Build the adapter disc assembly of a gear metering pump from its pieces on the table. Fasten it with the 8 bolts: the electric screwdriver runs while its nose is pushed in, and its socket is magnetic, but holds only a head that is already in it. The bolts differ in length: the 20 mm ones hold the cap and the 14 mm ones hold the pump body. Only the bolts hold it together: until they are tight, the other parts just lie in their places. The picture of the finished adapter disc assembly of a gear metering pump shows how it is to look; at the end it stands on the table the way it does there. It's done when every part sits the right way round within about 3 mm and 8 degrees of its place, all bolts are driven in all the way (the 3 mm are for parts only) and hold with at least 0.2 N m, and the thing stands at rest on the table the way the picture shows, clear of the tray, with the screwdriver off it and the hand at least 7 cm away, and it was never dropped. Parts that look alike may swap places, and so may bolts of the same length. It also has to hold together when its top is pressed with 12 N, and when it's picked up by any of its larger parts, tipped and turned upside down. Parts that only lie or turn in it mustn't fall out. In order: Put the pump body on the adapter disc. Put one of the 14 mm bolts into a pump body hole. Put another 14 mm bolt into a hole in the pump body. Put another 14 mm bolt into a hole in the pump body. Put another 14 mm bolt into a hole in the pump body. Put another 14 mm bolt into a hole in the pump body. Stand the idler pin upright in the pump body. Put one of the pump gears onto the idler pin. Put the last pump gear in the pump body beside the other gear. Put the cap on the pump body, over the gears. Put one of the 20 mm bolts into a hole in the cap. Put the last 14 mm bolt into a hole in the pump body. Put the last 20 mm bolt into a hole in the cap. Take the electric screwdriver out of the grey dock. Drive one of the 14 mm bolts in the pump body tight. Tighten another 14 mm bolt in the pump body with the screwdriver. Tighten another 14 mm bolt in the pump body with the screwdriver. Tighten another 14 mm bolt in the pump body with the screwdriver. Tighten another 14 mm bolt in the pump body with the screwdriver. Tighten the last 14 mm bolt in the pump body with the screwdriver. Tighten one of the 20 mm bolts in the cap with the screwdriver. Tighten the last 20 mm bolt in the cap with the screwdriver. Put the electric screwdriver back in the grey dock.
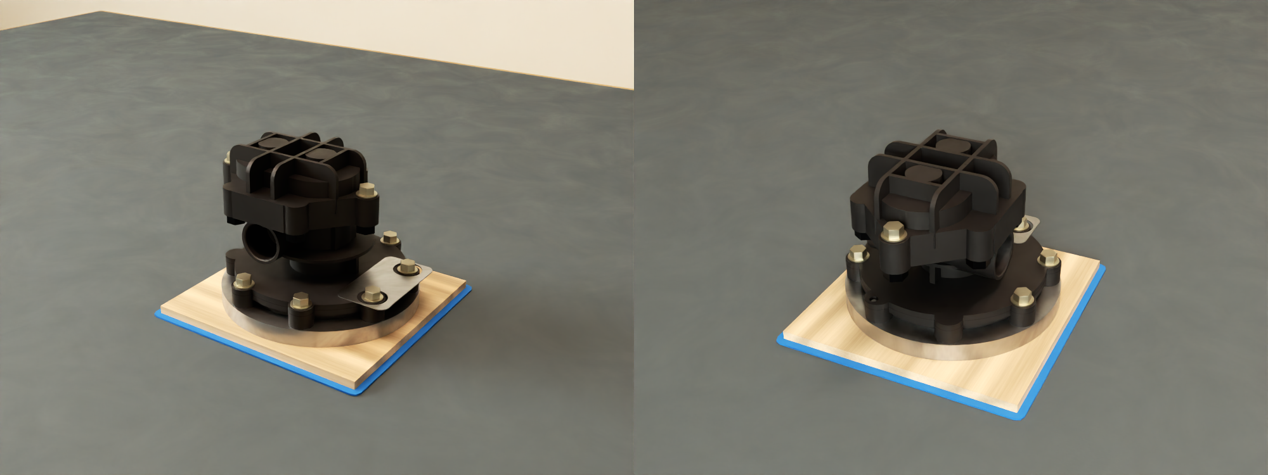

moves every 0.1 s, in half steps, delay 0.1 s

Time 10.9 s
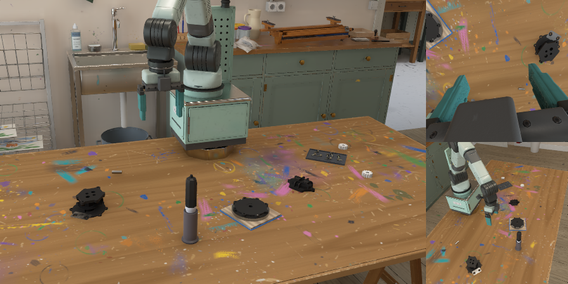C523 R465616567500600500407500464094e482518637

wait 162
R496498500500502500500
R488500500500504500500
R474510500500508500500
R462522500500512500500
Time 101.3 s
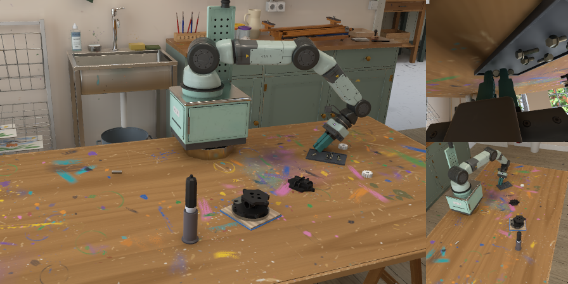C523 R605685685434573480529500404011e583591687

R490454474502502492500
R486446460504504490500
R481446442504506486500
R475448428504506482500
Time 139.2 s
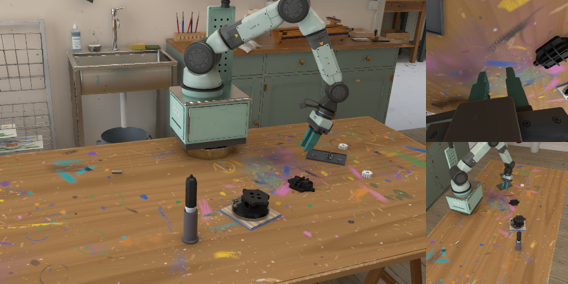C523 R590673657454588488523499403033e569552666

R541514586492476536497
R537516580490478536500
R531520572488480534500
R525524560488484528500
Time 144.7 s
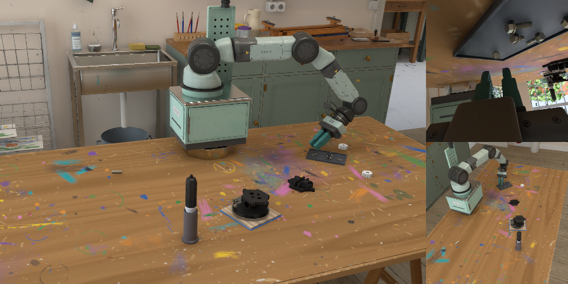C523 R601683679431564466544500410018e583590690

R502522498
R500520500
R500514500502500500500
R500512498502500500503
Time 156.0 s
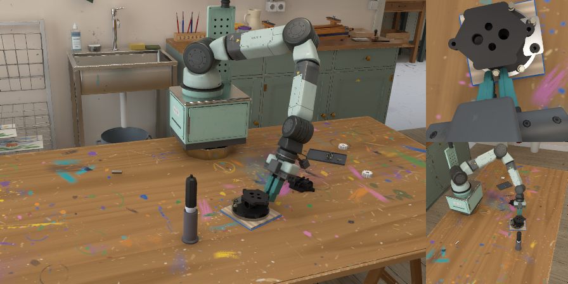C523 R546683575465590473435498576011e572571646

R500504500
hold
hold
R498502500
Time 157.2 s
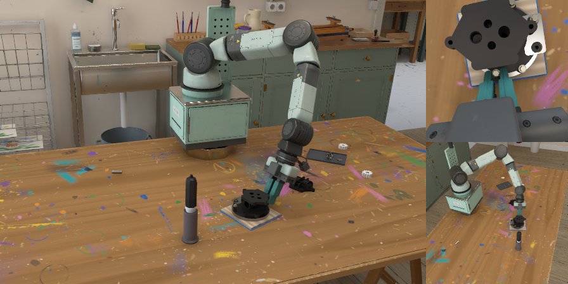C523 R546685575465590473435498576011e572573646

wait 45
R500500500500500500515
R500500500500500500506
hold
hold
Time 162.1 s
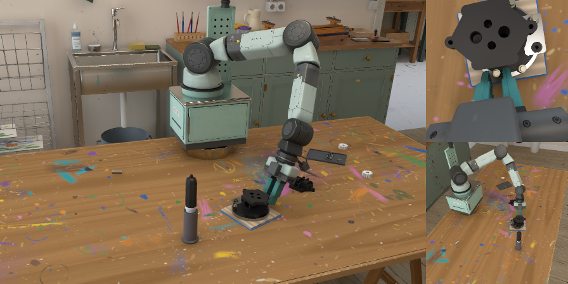C523 R546685575465590473435498576025e572573646

hold
hold
hold
R502498502
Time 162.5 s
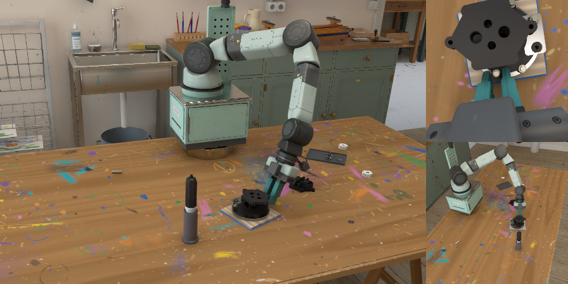C523 R546685575465590473435498576017e572573646

R506492504
R510484510500498500500
R516476514500496500500
R526472522498490502500
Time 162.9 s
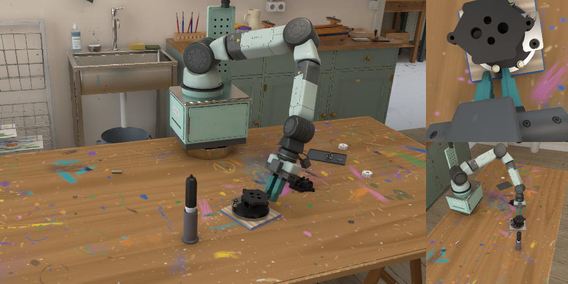C523 R548682577466590473434498575017e572570649

R538468530498480502506
R552468539496466502500
R562472547496456504505
R571476555494448504500
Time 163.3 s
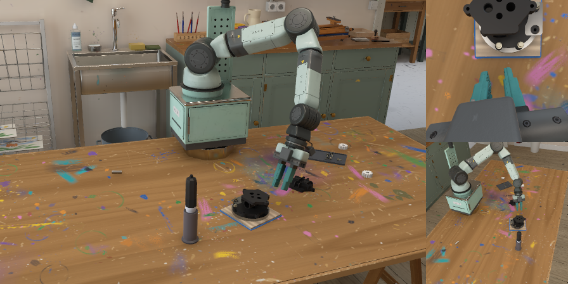C523 R558675585472589463419498558023e574563661

R579480559492440504500
R575482561492438502500
R573486565492440502504
R575488569492438502500
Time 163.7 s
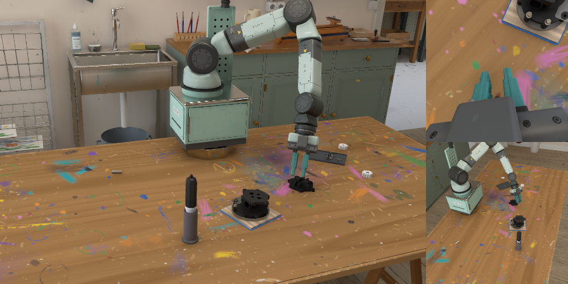C523 R575671598491585449401499516023e573556677

R571490569492438500505
R571494571494438498500
R575496575494438498500
R573498577492438496500
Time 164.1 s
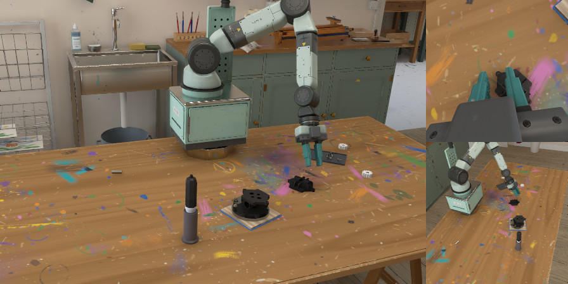C523 R591670614516582446405499469028e571552687

R567500577492438496500
R565504583494438496500
R565504587496440494505
R563506593496438492500e500504520
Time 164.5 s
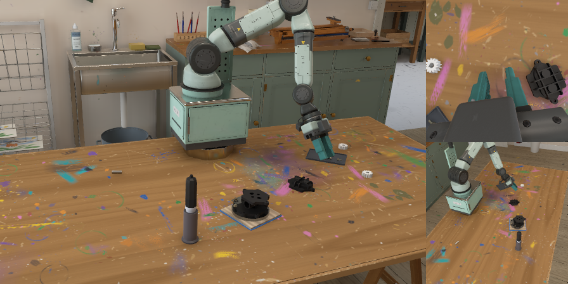C523 R608670635546578458433499426033e570550692

R559508595496438492500
R555514597496438494500
R555518597498438492500
R549522590500442492500
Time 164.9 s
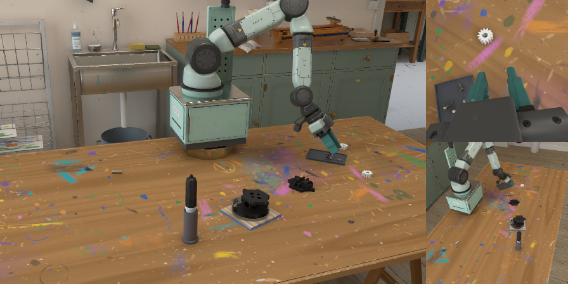C523 R618673653563575478468499405033e571553695

R541528584500448492500e516534504
R531530566500458494503
R524528550500468496500
R514520528500482498500
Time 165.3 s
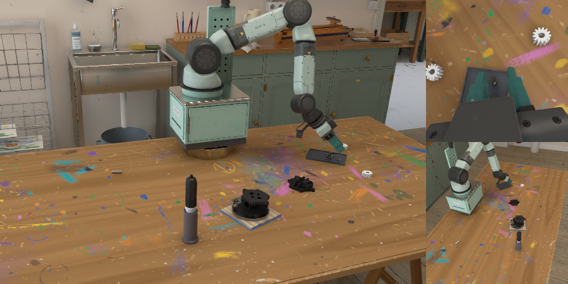C523 R625679669569572500500500400035e575560696

R506516514500492500495
R502510504
hold
hold
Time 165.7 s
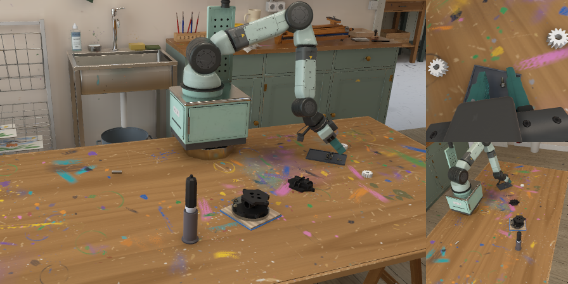C523 R626681670569572502504500400030e576562696

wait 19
R500500500500498500495
R500504500500500500500
R500508498500502498487
R498516496
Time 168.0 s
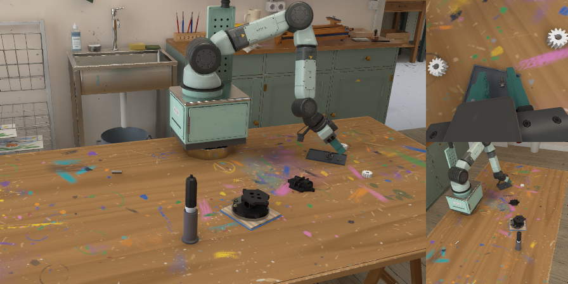C523 R626682670569572502504500400022e576563696

R498522494500502500500
R498524494
R500522498
R500518500
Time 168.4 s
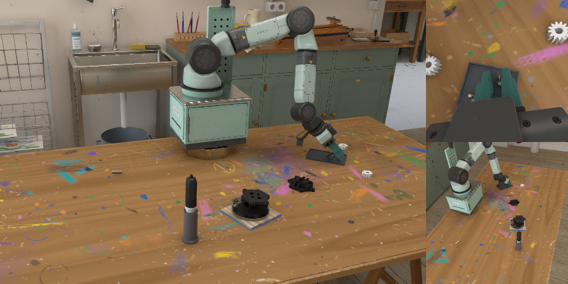C523 R626686669570572502503500400017e578568695

R500514502
R500508500e502512508
R500506500
hold
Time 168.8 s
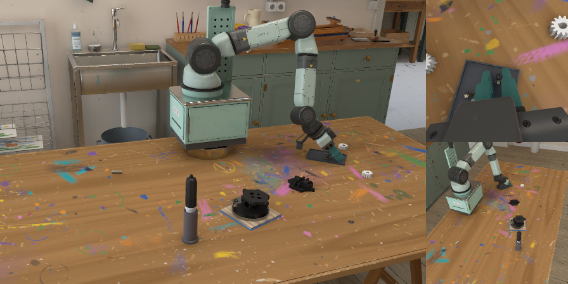C523 R626689669570572502503500400017e578571696

hold
R500502500500500500483
hold
hold
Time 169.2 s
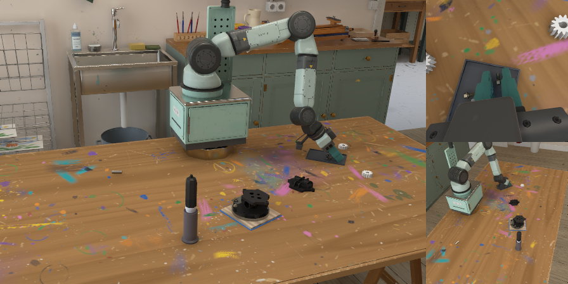C523 R626689669570571502503500400011e578571696

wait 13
R500500500
R500494500
R500484496500502500500
R496472490500504500500
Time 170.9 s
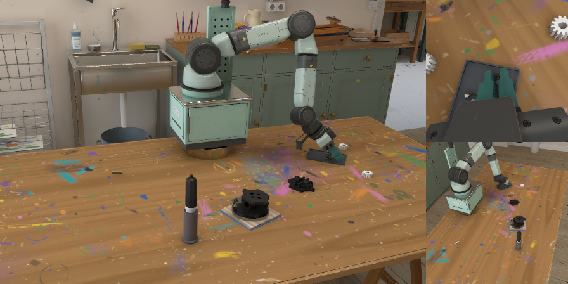C523 R626687669570572501502500400011e578569696

R492462482500508502500
R486450466500514502500
R479448448500520502500
R469448432502528504500
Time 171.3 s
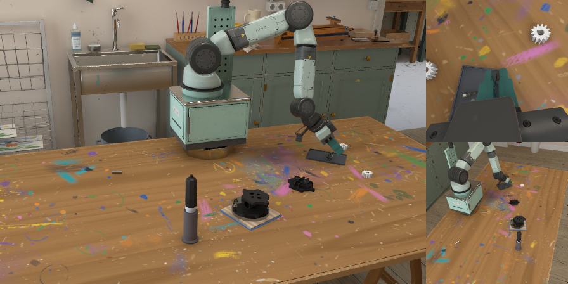C523 R622676660568573493490500401011e574559693

R461450422502534506500e474446480
R455452412502540508500
R451458410502540508500
R447462409504540510500
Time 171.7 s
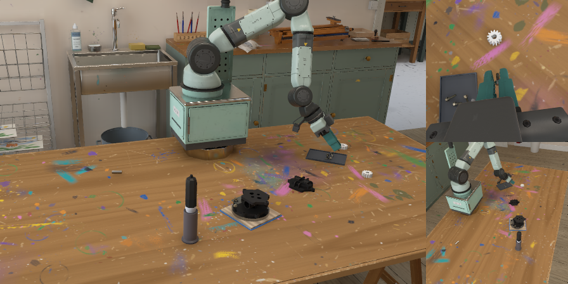C523 R613667643561576477465500406011e569547687

R447466411506540510500
R443470409506542512500
R441476411508542514500
R437478411512544514500
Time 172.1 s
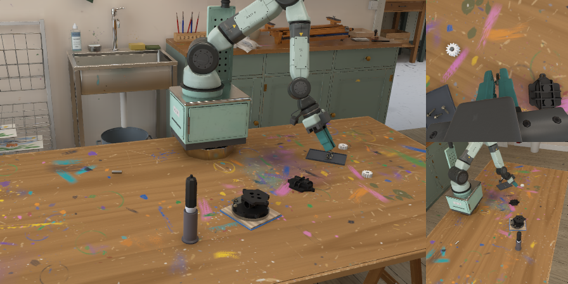C523 R599660621542583464435501424011e562538676

R435484415514542512500
R433486417514540512500
R429488419518540514500
R427490417522542512500
